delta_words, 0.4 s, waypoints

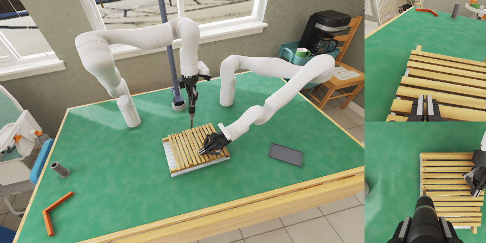R -4 514 641, 0 100 0, 28 0 -96, 36. L 39 726 475, -83 50 -25, -37 -15 92, 3. Camera 795, -7 72 69, 100 10 0

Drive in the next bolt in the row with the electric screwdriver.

R up 1 close 9 L down 3 tipaway 0 open 4
